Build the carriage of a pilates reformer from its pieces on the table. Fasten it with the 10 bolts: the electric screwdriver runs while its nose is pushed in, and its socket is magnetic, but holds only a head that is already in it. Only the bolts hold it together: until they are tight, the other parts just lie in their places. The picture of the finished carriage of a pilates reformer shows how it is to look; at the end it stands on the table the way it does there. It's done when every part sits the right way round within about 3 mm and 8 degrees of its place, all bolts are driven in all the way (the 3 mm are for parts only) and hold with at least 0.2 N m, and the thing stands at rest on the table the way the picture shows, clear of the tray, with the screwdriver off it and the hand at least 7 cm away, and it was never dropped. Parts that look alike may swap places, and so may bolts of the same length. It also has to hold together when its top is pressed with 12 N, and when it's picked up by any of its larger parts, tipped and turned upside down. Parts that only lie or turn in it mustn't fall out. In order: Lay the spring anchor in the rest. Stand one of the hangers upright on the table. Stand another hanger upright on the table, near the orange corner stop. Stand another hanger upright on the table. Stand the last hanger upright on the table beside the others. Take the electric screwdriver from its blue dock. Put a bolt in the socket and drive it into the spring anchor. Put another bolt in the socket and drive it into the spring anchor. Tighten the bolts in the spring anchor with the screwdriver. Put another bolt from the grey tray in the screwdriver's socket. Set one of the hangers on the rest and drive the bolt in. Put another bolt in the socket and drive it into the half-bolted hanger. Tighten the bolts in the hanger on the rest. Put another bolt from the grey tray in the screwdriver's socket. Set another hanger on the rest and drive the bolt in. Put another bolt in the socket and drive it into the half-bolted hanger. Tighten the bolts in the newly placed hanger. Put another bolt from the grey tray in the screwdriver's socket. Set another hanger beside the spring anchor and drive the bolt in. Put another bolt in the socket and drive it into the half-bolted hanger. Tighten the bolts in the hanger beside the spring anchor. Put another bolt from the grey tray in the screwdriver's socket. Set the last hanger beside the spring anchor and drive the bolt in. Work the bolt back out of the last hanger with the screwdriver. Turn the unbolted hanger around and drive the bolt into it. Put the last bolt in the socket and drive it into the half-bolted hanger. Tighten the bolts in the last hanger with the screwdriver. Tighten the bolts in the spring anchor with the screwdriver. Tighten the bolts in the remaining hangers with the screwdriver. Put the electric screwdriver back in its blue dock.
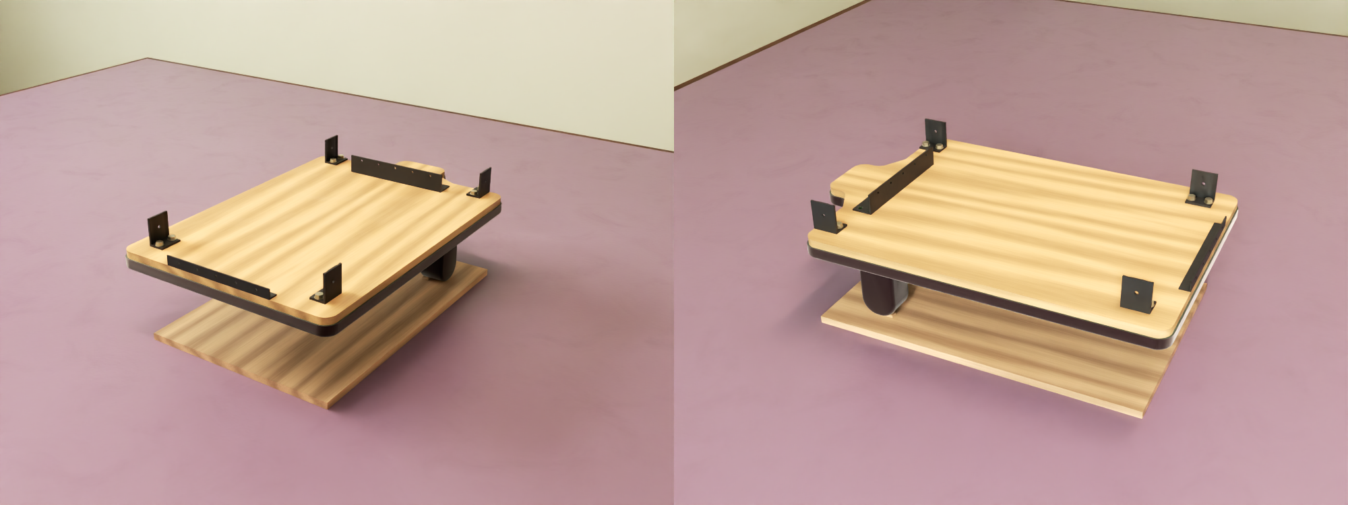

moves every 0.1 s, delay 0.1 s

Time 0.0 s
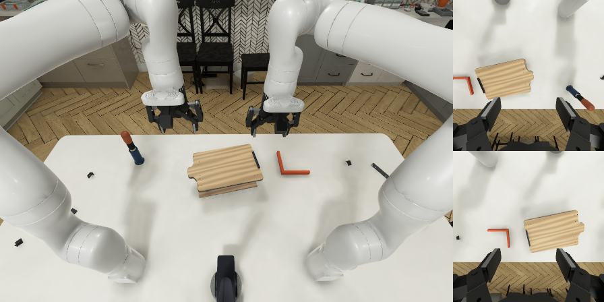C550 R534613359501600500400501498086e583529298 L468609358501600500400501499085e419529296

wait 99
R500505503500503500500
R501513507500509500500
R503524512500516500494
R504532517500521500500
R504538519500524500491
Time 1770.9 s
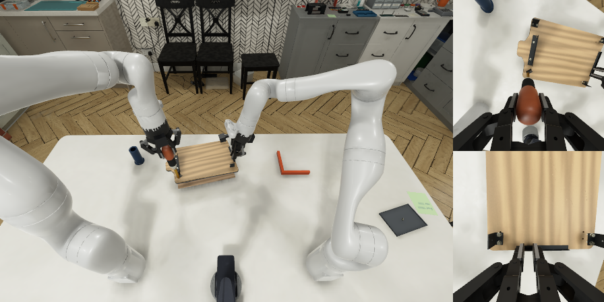C550 R510679392476597493473500596014e601579375 L449642364505600502590494543034e421529295

hold
hold
hold
hold
hold
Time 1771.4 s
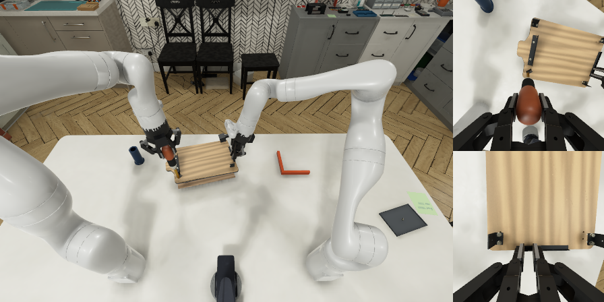C550 R510679392476597493473500596014e601579375 L449642364505600502590494543034e421529295

hold
hold
hold
hold
hold
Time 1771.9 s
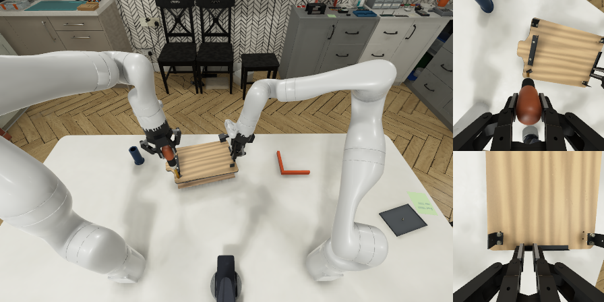C550 R510679392476597493473500596014e601579375 L449642364505600502590494543034e421529295

hold
hold
hold
hold
hold
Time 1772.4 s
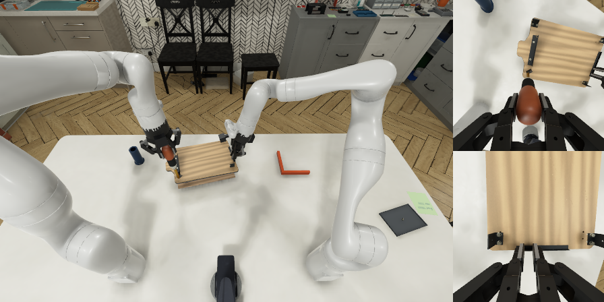C550 R510680392476597493473500596014e601579375 L449642364505600502590494543034e421529295

hold
hold
hold
hold
hold
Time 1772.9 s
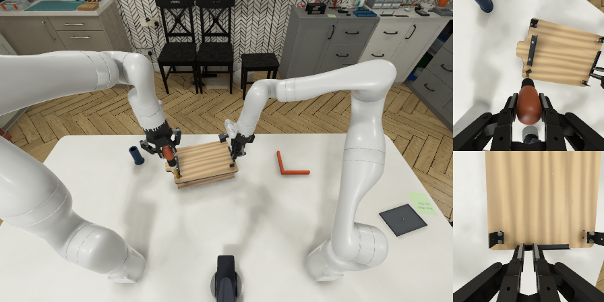C550 R510680392476597493473500596014e601579375 L449642364506600502590494543035e420529295

hold
hold
hold
hold
hold
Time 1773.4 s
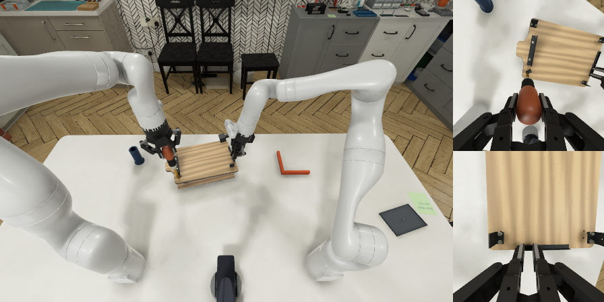C550 R510680392476597493473501596014e601579375 L449642364506600502590494543035e420529295

hold
hold
hold
hold
hold
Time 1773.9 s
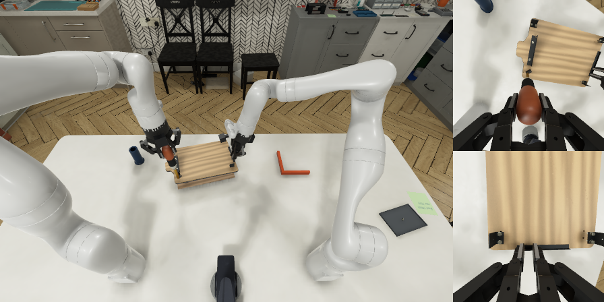C550 R510680392476597493473501596014e601579375 L449642364506600502590494543035e420529295

hold
hold
hold
hold
hold
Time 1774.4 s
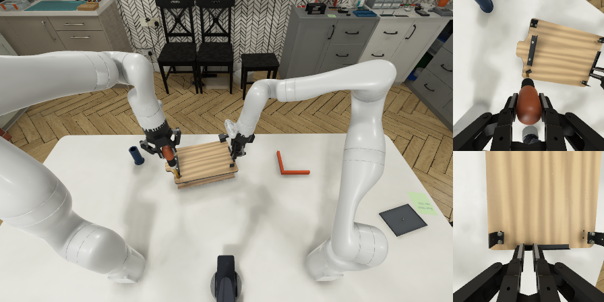C550 R510680392476597493473501596014e601579375 L449642364506600502590494543035e420529295

hold
hold
hold
hold
hold
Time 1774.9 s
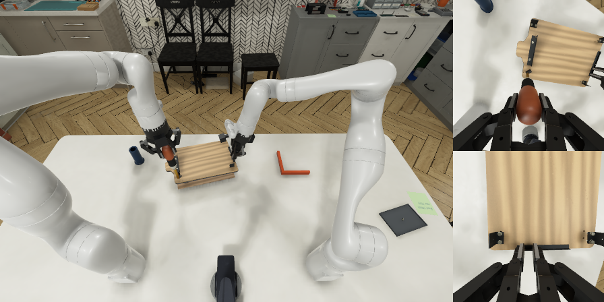C550 R510680392476597493473501596014e601579375 L449642364506600502590494543035e420529295

hold
hold
hold
hold
hold
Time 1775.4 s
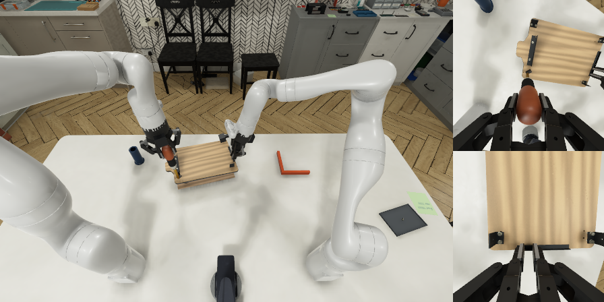C550 R510680392476597493473500596014e601579375 L449642364506600502590494543035e420529295

hold
hold
L501497500
hold
hold
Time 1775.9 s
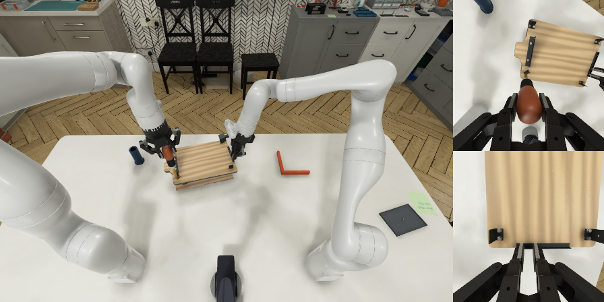C550 R510679392476597493473500596014e601579375 L449641364506600504590493543036e420529294

hold
hold
hold
hold
hold
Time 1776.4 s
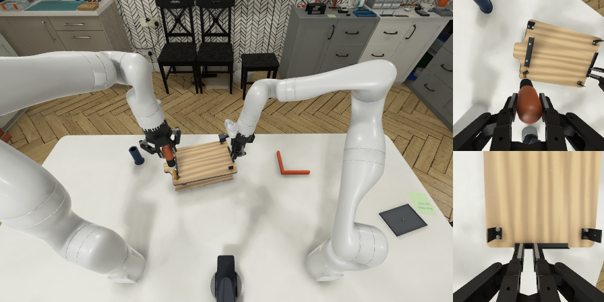C550 R510679392476597492473501596015e601579375 L449641364506600503590493543036e420529294

hold
hold
hold
R500503502501501500500
hold
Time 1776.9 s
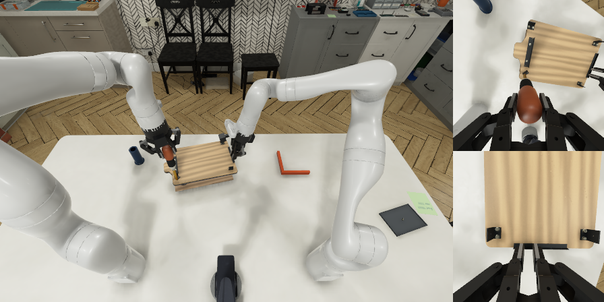C550 R510679392476597492473501596015e601579375 L449641364506600504590493543036e420529294

hold
hold
hold
hold
hold
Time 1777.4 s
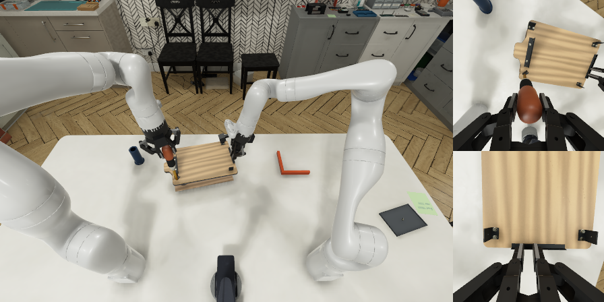C550 R510679392476597493473501596015e601579375 L449641364506600504590492543036e420529293

hold
hold
hold
hold
hold
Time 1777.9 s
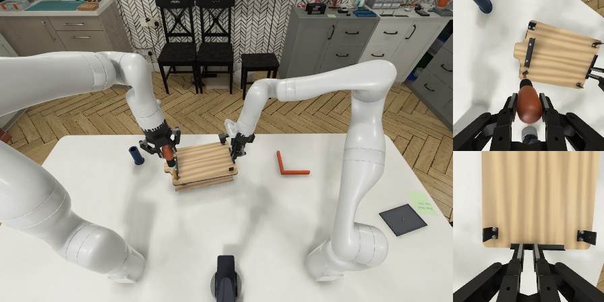C550 R510679392476597492473501596015e601579375 L449641364507600504590492543036e420529294

hold
hold
hold
hold
hold
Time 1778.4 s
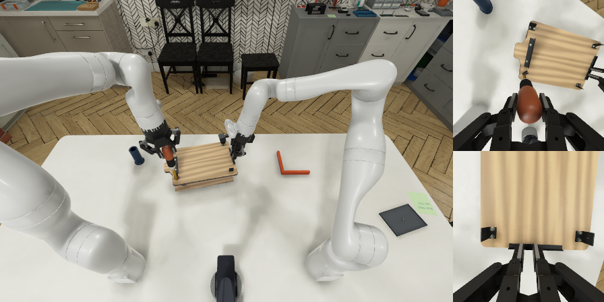C550 R510679392476597493473501596015e601579375 L449641364507600504590492543036e420529293

hold
hold
hold
hold
hold
